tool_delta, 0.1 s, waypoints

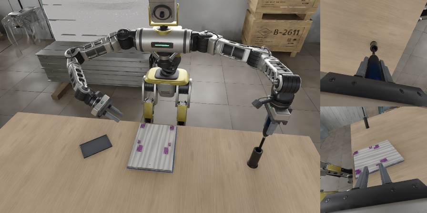R -222 674 747, 80 54 -25, -30 0 -95, 30. L 409 590 570, 0 100 0, 13 0 99, 31. Base. Camera 1590, -2 63 77, 100 3 0

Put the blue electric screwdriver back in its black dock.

R500499500499501501500 L500501515500500500470 B500500500
